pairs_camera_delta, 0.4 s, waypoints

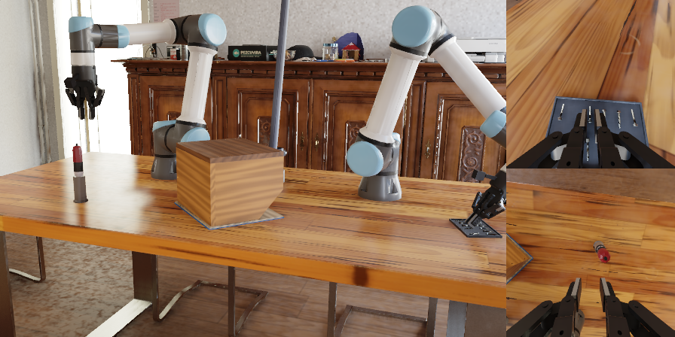R -542 -184 1676, 0 98 22, -97 -6 23, 27. L 631 142 1466, -62 77 15, -3 -22 97, 10. Camera 491, 0 -98 -22

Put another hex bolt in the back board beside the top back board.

R: position x=+0 y=+0 z=+0 rotation rx=+0.0 ry=+0.0 rz=-0.1 | L: position x=+0 y=+5 z=+1 rotation rx=+0.0 ry=+0.0 rz=-0.1
